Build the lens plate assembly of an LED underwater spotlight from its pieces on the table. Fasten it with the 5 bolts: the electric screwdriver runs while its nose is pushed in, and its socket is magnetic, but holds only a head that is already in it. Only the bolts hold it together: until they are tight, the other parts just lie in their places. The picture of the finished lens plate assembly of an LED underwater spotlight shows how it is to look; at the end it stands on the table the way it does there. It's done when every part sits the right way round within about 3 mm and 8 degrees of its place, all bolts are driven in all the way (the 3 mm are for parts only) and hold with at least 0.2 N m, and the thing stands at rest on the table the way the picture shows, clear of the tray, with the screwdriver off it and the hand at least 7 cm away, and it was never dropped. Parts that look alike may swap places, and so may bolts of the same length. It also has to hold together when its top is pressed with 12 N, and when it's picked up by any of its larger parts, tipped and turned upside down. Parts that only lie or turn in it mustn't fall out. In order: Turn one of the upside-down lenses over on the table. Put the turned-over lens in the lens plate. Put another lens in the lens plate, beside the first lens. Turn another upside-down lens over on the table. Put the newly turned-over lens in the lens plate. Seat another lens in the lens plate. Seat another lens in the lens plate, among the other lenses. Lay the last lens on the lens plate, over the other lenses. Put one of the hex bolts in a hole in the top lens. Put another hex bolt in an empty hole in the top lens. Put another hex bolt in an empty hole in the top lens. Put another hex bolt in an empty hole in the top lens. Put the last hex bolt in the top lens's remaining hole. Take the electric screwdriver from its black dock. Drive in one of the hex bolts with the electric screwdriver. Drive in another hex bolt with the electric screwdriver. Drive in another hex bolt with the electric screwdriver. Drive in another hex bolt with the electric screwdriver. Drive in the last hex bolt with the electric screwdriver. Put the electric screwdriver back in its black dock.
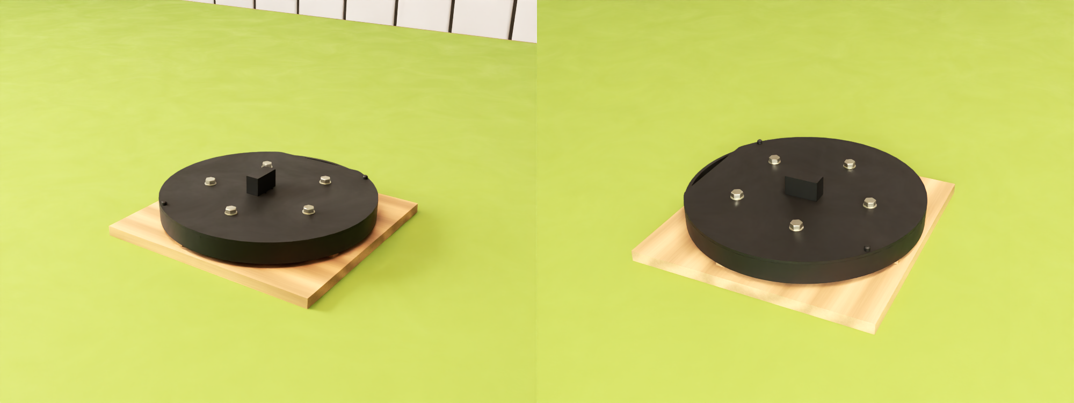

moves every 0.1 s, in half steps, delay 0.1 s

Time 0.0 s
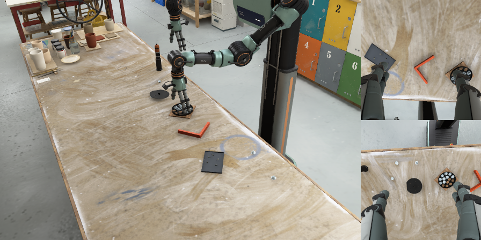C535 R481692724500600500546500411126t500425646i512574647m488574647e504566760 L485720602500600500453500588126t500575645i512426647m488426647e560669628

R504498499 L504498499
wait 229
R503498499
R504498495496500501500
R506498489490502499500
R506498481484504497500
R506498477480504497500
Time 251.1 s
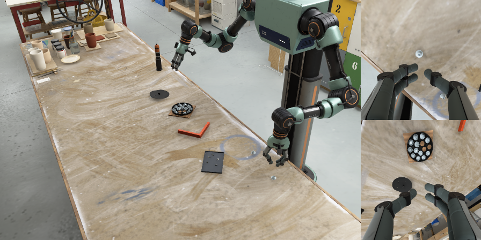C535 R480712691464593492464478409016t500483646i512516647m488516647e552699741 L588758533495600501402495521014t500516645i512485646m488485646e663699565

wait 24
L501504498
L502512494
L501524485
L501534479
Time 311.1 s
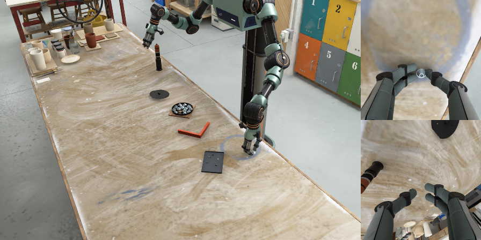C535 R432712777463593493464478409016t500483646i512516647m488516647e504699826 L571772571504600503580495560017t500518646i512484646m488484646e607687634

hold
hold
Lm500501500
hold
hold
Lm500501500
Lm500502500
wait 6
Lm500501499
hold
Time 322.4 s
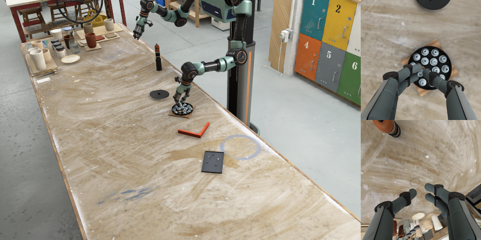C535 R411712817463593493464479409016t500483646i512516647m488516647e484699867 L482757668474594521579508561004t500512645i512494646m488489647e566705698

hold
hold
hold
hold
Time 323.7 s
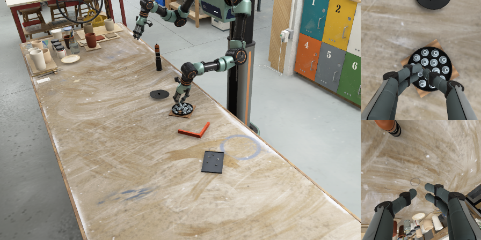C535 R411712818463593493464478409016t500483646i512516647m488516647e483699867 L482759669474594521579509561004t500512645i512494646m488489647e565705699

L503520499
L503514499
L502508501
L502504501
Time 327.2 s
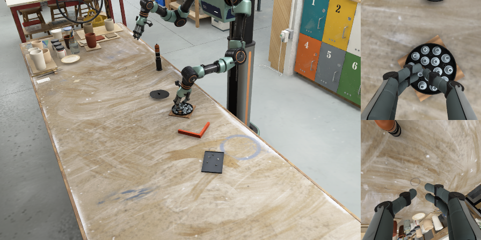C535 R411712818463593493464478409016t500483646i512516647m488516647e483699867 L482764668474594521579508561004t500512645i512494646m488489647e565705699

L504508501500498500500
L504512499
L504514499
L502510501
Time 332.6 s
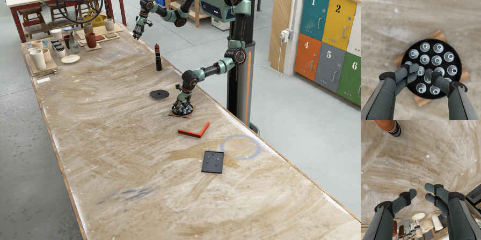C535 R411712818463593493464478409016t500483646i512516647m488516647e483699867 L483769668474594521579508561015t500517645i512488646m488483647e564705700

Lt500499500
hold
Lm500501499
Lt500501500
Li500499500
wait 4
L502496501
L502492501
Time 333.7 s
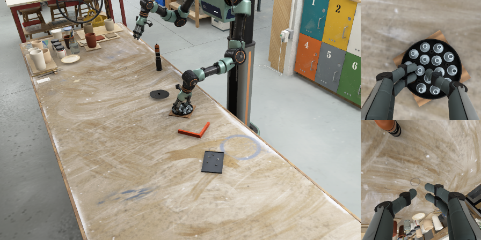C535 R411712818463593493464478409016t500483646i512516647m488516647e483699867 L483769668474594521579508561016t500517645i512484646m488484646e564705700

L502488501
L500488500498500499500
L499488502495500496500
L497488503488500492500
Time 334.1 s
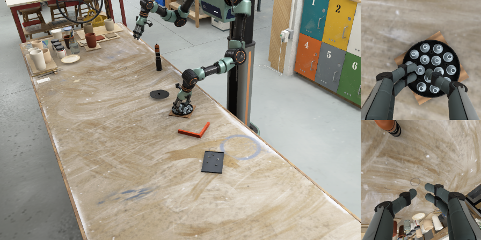C535 R411712818463593493464478409016t500483646i512516647m488516647e483699867 L483767668474594520578509561016t500517645i512484646m488484646e565705700

L496488505482498486500
L494490504477496482500
L494492504475496479500
L496494505477498482500
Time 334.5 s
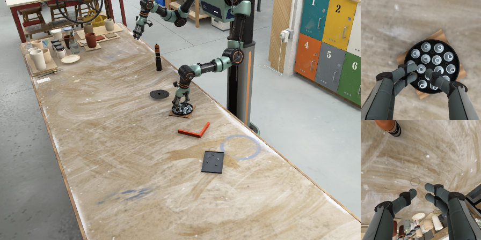C535 R411712818463593493464478409016t500483646i512516647m488516647e483699867 L482766668482598509578509561016t500517645i512484646m488484646e561707704

L497494503482498486500
L499494502488498492500
L502496501493500496500
hold
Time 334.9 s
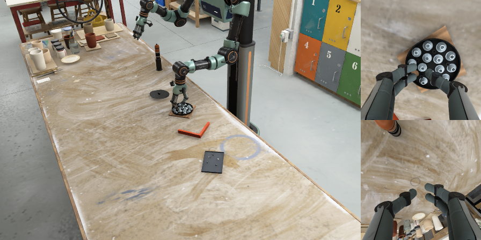C535 R411712818463593493464478409016t500483646i512516647m488516647e483699867 L481764668493600496578509562016t500517645i512484646m488484646e555707710

hold
hold
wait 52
L499498502498512499500
L496500501495534503500
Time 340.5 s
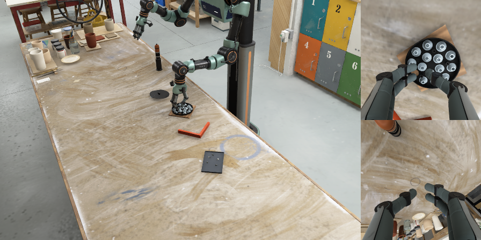C535 R411712818463593493464478409016t500483646i512516647m488516647e483699867 L481765668493600494579509561016t500517645i512484646m488484646e555708711

L493500502491552503500
L495498503490560505500
L492496504490560505500
L494498504489560507500
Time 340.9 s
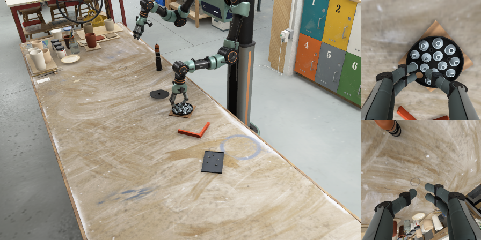C535 R411712818463593493464478409016t500483646i512516647m488516647e483699867 L479765668489599492593513533016t500517645i512484646m488484646e556708712

L494500504491554508500
L495500503494546506500
L497504501496532505500
L499508502499516502500
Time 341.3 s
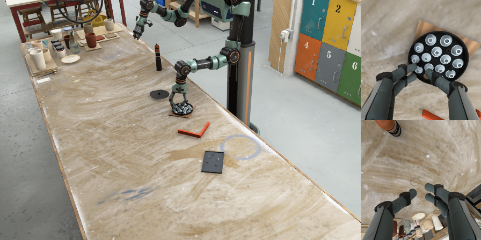C535 R411712818463593493464478409016t500483646i512516647m488516647e483699867 L478765669481598491598518494016t500517645i512484646m488484646e559709713

L500508500
L500502500
L502502501
hold
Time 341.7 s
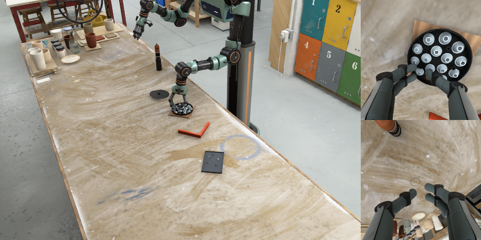C535 R411712818463593493464478409016t500483646i512516647m488516647e483699867 L477766669480598493597519487016t500517645i512484646m488484646e559709713

L501500498
L501500496
L499500496
L501502496
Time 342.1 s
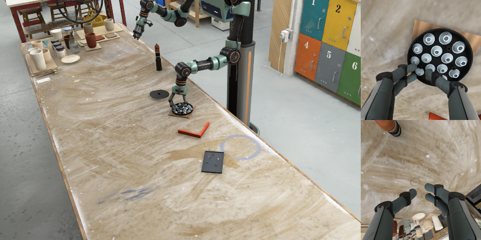C535 R411712818463593493464478409016t500483646i512516647m488516647e483699867 L477766669480598492597519487016t500517645i512484646m488484646e559709712

L501502496
L506504496
Lt500501501
L506504500
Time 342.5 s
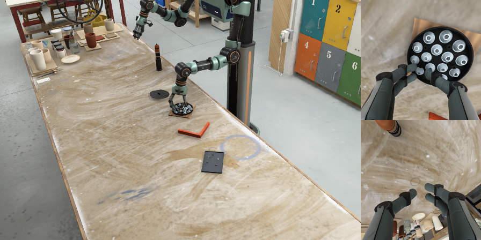C535 R411712818463593492464478409016t500483646i512516647m488516647e483699867 L477767668480598492597519487015t500516645i512484646m488484646e559709712

L505504504t500503502
L503504505
L498504506t500504502
L496504505t500505502
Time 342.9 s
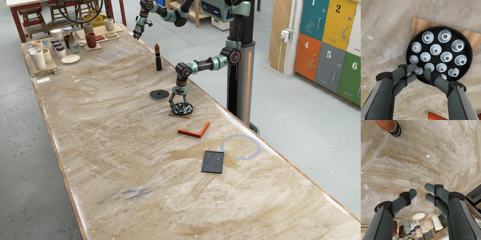C535 R411712818463593493464478409016t500483646i512516647m488516647e483699867 L477767668480598492597519487014t500515645i512484646m488484646e559709712

L497504503
L498504499
L499506496t500504501
L502506494
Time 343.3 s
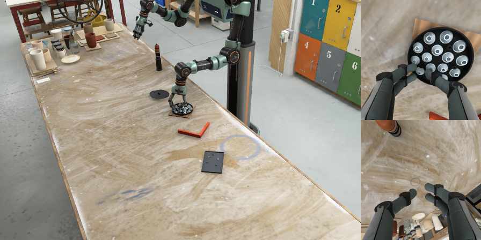C535 R411712818463593492464478409016t500483646i512516647m488516647e483699867 L477766669480598492597519487016t500517646i512484646m488484646e558709712

L506506496
L508504496
L509504499t500504502
L508504503
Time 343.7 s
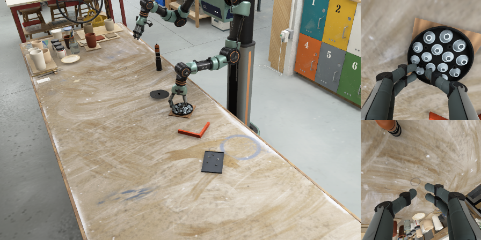C535 R411712818463593492464478409016t500483646i512516647m488516647e483700867 L477766668480598492597519487016t500516645i512484646m488484646e558709712

L506504506
L504506508
L502506507
L499506504
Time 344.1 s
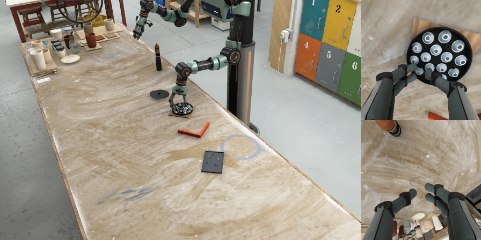C535 R411712818463593492464478409016t500483646i512516647m488516647e483699867 L477766669480598492597519487016t500517645i512484646m488484646e559709712

L496506501
L496506499
L499502497
L501496496
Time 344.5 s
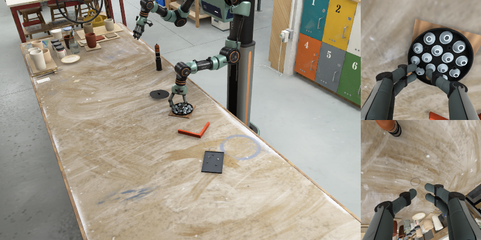C535 R411712818463593492464478409016t500483646i512516647m488516647e483699867 L477766669480598492597518487018t500519646i512484646m488484646e558709712

L508492496503500499500
L516488497507500492500
L521488499511500487500t500498499
L521494499512498483500t500497498
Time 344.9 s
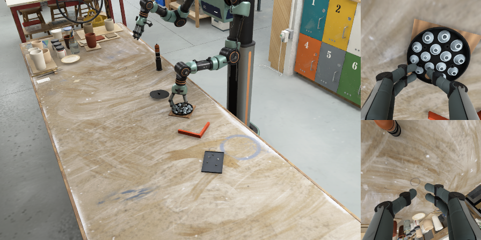C535 R411712818463593493464478409016t500483646i512516647m488516647e483700867 L478765668483598494598516488020t500520647i512484646m488484646e558708711

L517498499511498487500
L509498499
Lt500499500
hold
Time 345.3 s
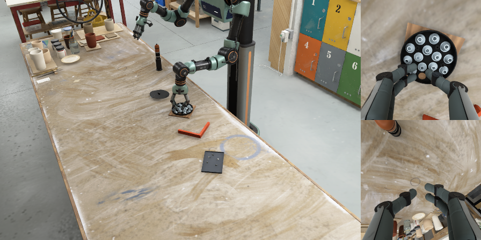C535 R411712818463593493464478409016t500483646i512516647m488516647e483699867 L481765668492600501599509489017t500518645i512484646m488484646e556707708

hold
hold
hold
hold
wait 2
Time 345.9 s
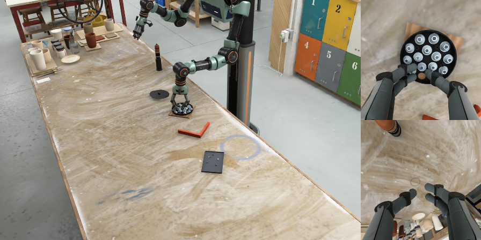C535 R411712818463593493464478409016t500483646i512516647m488516647e483699867 L481765668492600501599509489016t500517645i512484646m488484646e556707708

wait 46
L499498502497504503500
L492498506492512510500
L487500508488516517500
L485500508488514517500
L489502507491510514500
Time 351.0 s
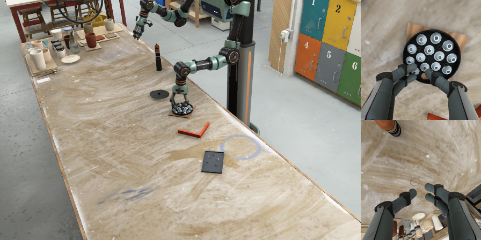C535 R411712818463593493464478409016t500483646i512516647m488516647e483699867 L479765669485599497597514482016t500517645i512484646m488484646e558708710

L495504503
L499506502
L500504500
L500502500
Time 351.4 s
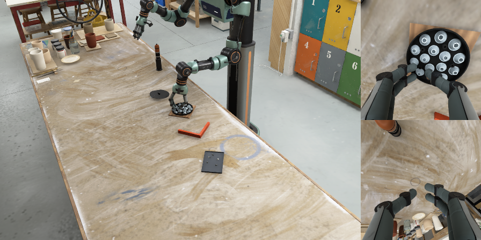C535 R411712818463593493464478409016t500483646i512516647m488516647e483699867 L477766670479598494596519477016t500517645i512484646m488484646e560709712

hold
L501500498
hold
L501502498
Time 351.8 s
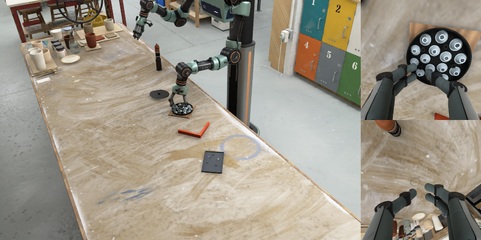C535 R411712818463593493464478409016t500483646i512516647m488516647e483699867 L477766670479598494596519477016t500517645i512484646m488484646e559709712

L501502498
L501502498
L498502499
L497504501t500501500
L499504504t500502501
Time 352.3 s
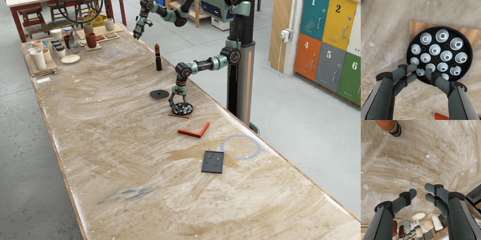C535 R411712818463593493464478409016t500483646i512516647m488516647e483699867 L477766669479598494596519478015t500516645i512484646m488484646e559709712

L502504507
L506504506
L509504503
L509504499
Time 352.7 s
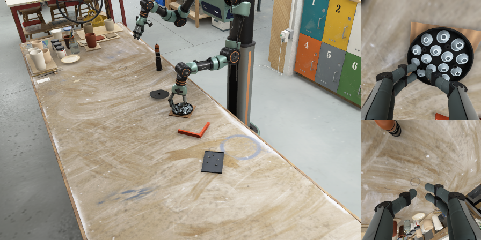C535 R411712818463593493464478409016t500483646i512516647m488516647e483699867 L477767670479598494596519477015t500516645i512484646m488484646e559709712

L508504496
L504502493t500504502
L502502494
L497504495t500505502
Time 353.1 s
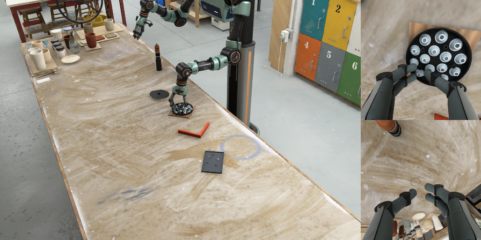C535 R411712818463593492464478409016t500483646i512516647m488516647e483699867 L477767669479598494596519477014t500515645i512484646m488484646e559709712

L497504497t500505502
L497504501t500505502
L499504504
L503506505
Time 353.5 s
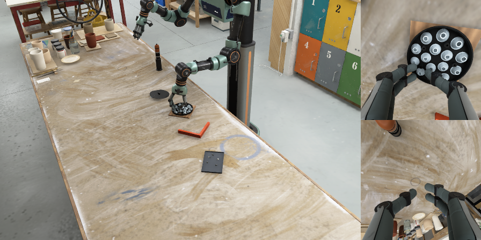C535 R411712818463593492464478409016t500483646i512516647m488516647e483699867 L476766669479598494596519478016t500517646i512484646m488484646e558709711

L504506506t500504501
L508506507
L509506505
L510506501
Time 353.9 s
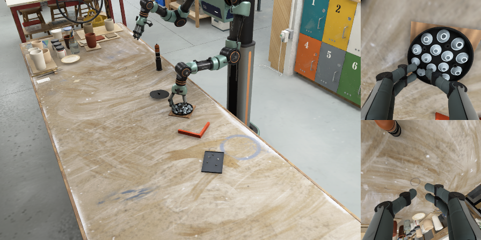C535 R411712818463593492464478409016t500483646i512516647m488516647e483699867 L476766670479598494596519477017t500517646i512484646m488484646e559709712

L508506496t500504501
L506504494
L502502494
L499496496
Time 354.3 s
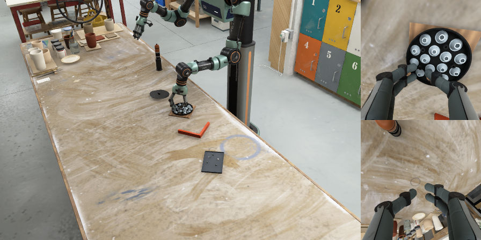C535 R411712818463593492464478409016t500483646i512516647m488516647e483699867 L477766669479598494596519477016t500517645i512484646m488484646e559709712

L503490499503500499500t500504502
L511488499505500491500
L517490499509500484500t500498499
L520494498510500482500t500497499
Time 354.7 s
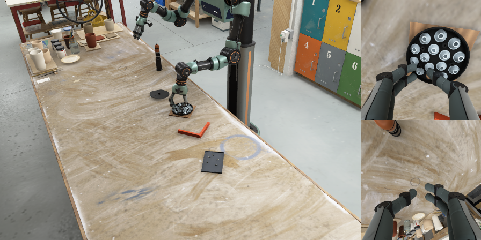C535 R411712818463593493464478409016t500483646i512516647m488516647e483699867 L478765669482598496596517478020t500521647i512484646m488484646e559708711

L518498497509500484500
Lt500498499
L504498499
hold
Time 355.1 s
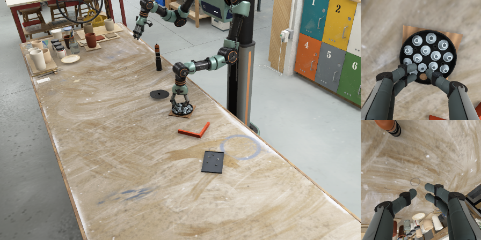C535 R411712818463593493464478409016t500483646i512516647m488516647e483699867 L481765669492600502597508479017t500518646i512484646m488484646e555707708

hold
hold
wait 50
L502498501499512502500
L501498504498538506500
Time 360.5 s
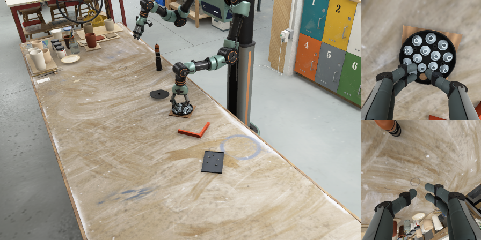C535 R411712818463593493464478409016t500483646i512516647m488516647e483699867 L481765669492600502597508478016t500517645i512484646m488484646e555707708

L501498509497560509500
L501498511497568509500
L501496509499570510500
L499496508501568511500
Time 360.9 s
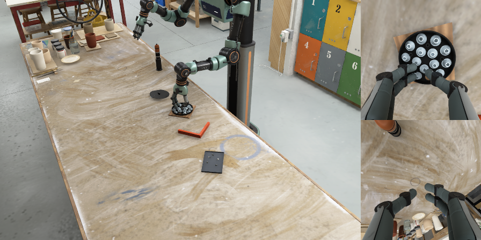C535 R411712818463593493464478409016t500483646i512516647m488516647e483699867 L481765671487599504580513441016t500517645i512484646m488484646e557707708

L499498508501566511500
L500500506501562511500
L501502504501550509500
L501504503503526505500
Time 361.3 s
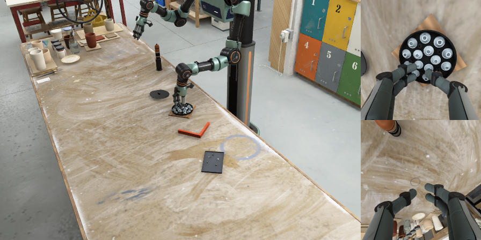C535 R411712818463593493464478409016t500483646i512516647m488516647e483699867 L480765672484598512544518412016t500517645i512484646m488484646e559707706

L501506503
L500506500
hold
L500500500
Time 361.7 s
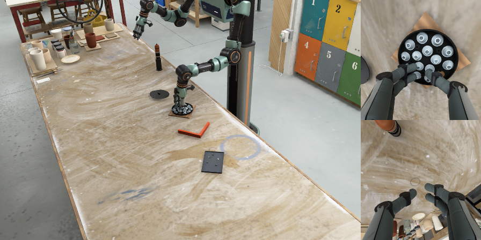C535 R411712818463593493464478409016t500483646i512516647m488516647e483699867 L480766673483598514538520409016t500517645i512484646m488484646e558706705

L500500500
L498500499
L498500499
L498500499
